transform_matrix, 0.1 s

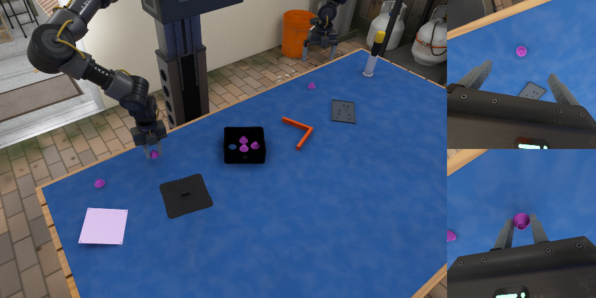R 347 -378 50, 1 0 -100, 18 98 0, 32. L 329 438 150, 0 0 -100, 50 87 0, 110. Base. Camera 1181 -625 873, -60 39 -70, 56 83 -2
right matrix: -0.983 0.185 0.007 0.347 0.185 0.983 0.001 -0.378 -0.006 0.002 -1.000 0.050; gripper: 0.032
left matrix: -0.866 0.499 0.002 0.329 0.499 0.866 -0.003 0.438 -0.003 -0.002 -1.000 0.150; gripper: 0.110
base: 0.000 0.000 0.000

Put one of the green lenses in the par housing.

right matrix: -0.981 0.193 -0.001 0.361 0.193 0.981 0.006 -0.355 0.002 0.006 -1.000 0.072; gripper: 0.000
left matrix: -0.869 0.495 0.000 0.329 0.495 0.869 -0.007 0.439 -0.003 -0.006 -1.000 0.129
